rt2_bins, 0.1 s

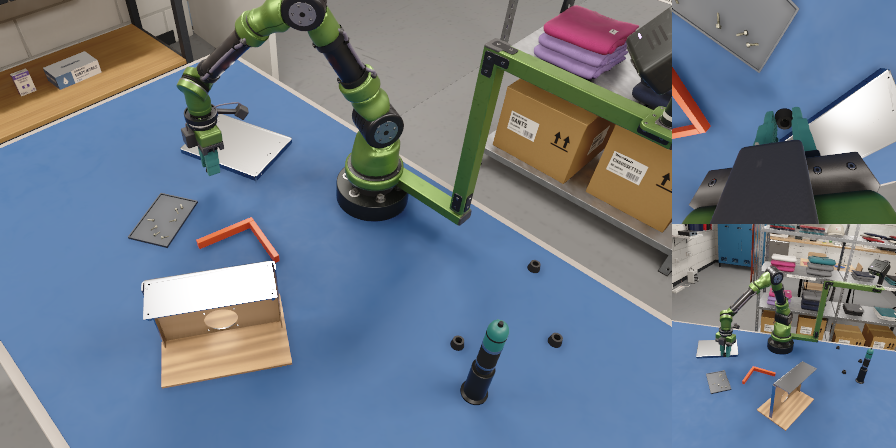R 251 -281 72, -1 -3 -100, -23 -97 3, 24. Camera 737 625 913, -49 -49 -72, -72 70 1

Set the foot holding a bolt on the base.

0 125 110 127 128 127 135 255
